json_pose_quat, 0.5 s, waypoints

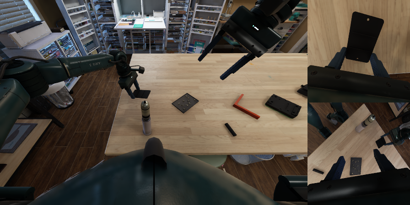R 398 -173 1101, -2 49 -87, 49 77 42, 74. L 568 107 841, 0 -24 -97, -95 31 -8, 61. Base. Head 0 48. Camera 108 0 1265, 67 0 -74, 0 -100 0
{"right": {"position": [0.398, -0.173, 1.101], "rotation": [0.071, -0.242, -0.937, -0.241], "gripper": 0.074}, "left": {"position": [0.568, 0.107, 0.841], "rotation": [0.070, 0.581, -0.805, 0.097], "gripper": 0.061}, "base": [0.000, 0.000, 0.000], "head": [0.002, 0.839]}

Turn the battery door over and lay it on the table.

{"right": {"position": [0.441, -0.142, 1.067], "rotation": [0.265, -0.438, -0.740, -0.437]}, "left": {"position": [0.517, 0.066, 0.934], "rotation": [0.321, 0.574, -0.662, 0.359], "gripper": 0.051}}
